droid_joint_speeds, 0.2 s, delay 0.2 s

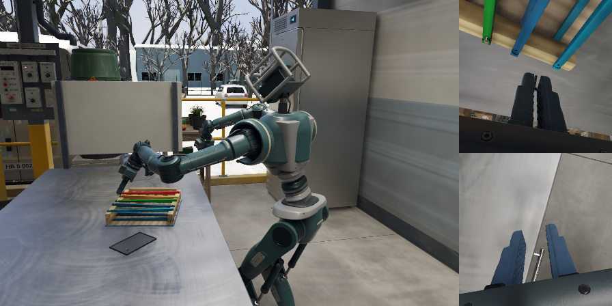R joints 103 21 -118 71 -91 62 65, 637 -156 917, 36 -10 -93, -22 -97 1, 24. L joints 60 59 -59 87 -133 85 -106, 557 462 893, 33 37 -87, -77 64 -1, 6. Torso joints 363. Base. Camera -654 1276 1387, 59 -78 -22, -80 -60 1

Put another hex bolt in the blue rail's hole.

[0.00, 0.00, 0.00, 0.00, 0.00, 0.00, 0.00, 0.78, -0.10, -0.17, -0.12, -0.17, -0.34, -0.21, 0.20, 0.97, 0.000, 0.000, 0.000, 0.00]
